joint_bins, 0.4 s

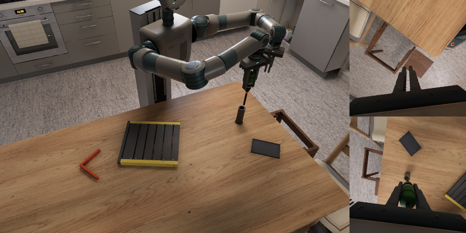R joints 104 8 -81 85 -78 101 -81, 583 57 282, 1 0 -100, -34 -94 0, 37. L joints 79 72 -70 115 -89 100 -27, 500 442 143, 0 0 -100, -94 -35 0, 10. Torso joints 610. Base. Camera 1065 -941 1114, -51 49 -71, 71 71 -2

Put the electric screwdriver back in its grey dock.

125 128 126 133 125 125 131 53 128 128 128 128 128 128 128 20 128 128 128 128
